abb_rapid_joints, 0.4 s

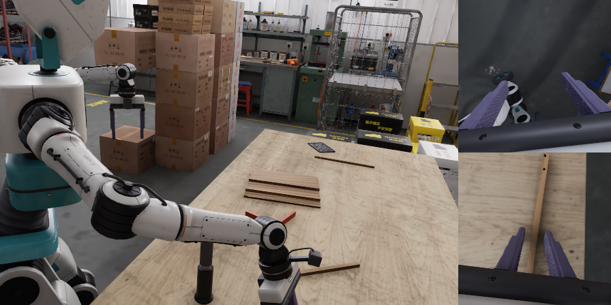R joints 55 72 -70 69 -112 61 54, 490 -641 18, 21 -27 -94, -78 -62 0, 36. L joints 56 80 -47 123 91 -100 121, 350 369 177, 0 0 -100, 99 -16 0, 100. Torso joints 341. Base. Camera 41 -1127 678, 43 83 -35, 90 -44 7
T_ROB_R: MoveAbsJ [55.0,71.6,-69.6,68.6,-112.2,61.1,54.1], vmax, fine, tool0;
T_ROB_R: g_MoveTo 36.0;
T_ROB_L: MoveAbsJ [56.2,80.4,-47.4,122.6,90.7,-100.5,120.8], vmax, fine, tool0;
T_ROB_L: g_MoveTo 99.6;
Set_torso [341.1];
Set_base [0.0,0.0,0.0];

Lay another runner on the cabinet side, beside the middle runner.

T_ROB_R: g_MoveTo 0.0;
